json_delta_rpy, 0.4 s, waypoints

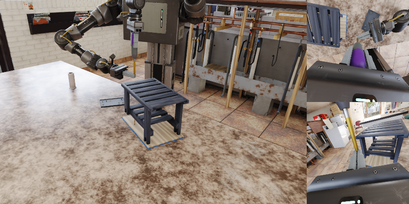R 368 1 185, 17 98 -9, 98 -17 0, 1. L 370 9 359, 3 -3 -100, -71 -71 0, 33. Base. Camera 1478 517 624, -85 -30 -44, -35 94 3

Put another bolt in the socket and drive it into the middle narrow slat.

{"right": {"position": {"x": -0.8, "y": 0.3, "z": -0.1}, "rotation": {"roll": 0.1, "pitch": 0.1, "yaw": -0.1}, "grip": 0.15}, "left": {"position": {"x": -1.1, "y": -0.2, "z": 0.7}, "rotation": {"roll": 0.3, "pitch": 0.5, "yaw": 0.0}, "grip": 0.00}, "base": {"forward": -0.1, "left": 0.0, "turn_left": 0.0}}
